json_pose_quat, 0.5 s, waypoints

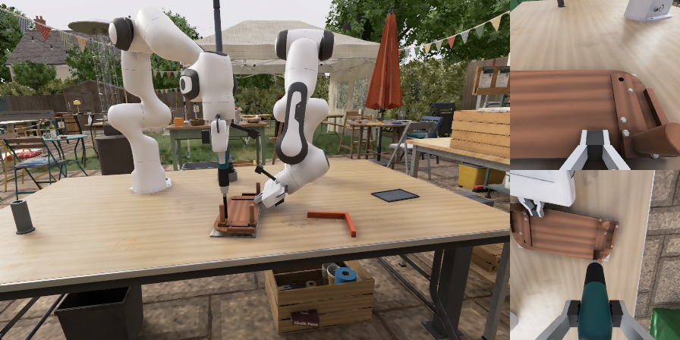R 539 -27 226, 0 1 -100, 100 -7 0, 31. L 394 94 34, -21 -83 -52, -97 24 -1, 0. Camera 1301 -38 380, -96 13 -25, 14 99 -3
{"right": {"position": [0.539, -0.027, 0.226], "rotation": [0.003, -0.731, -0.682, -0.003], "gripper": 0.031}, "left": {"position": [0.394, 0.094, 0.034], "rotation": [0.383, 0.536, -0.689, 0.302], "gripper": 0.000}}

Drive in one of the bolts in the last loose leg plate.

{"right": {"position": [0.539, -0.027, 0.222], "rotation": [0.004, -0.731, -0.682, -0.005], "gripper": 0.022}, "left": {"position": [0.393, 0.094, 0.029], "rotation": [0.382, 0.538, -0.690, 0.298]}}
